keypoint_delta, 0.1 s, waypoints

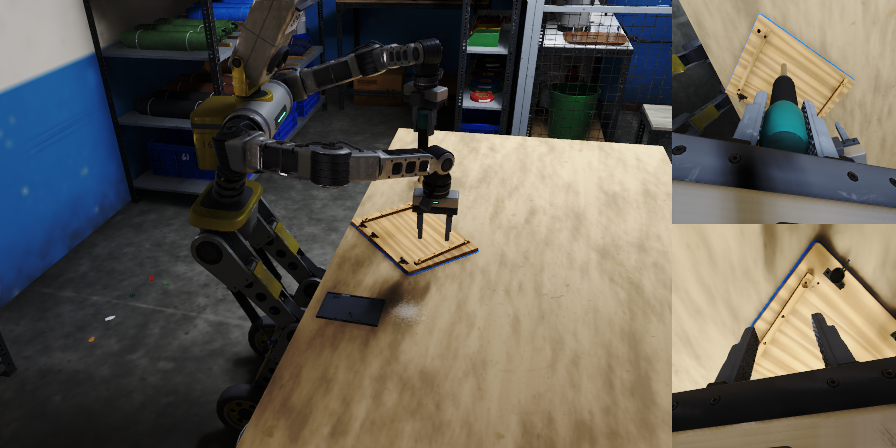R 222 797 1278, 0 100 0, -98 0 21, 57. L 218 597 1499, 0 100 0, 72 0 -69, 36. Base. Camera 888, -2 51 86, 100 4 0

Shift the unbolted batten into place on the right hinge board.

R524511521489501453510501544 L499499500494500506508500493 B500500500
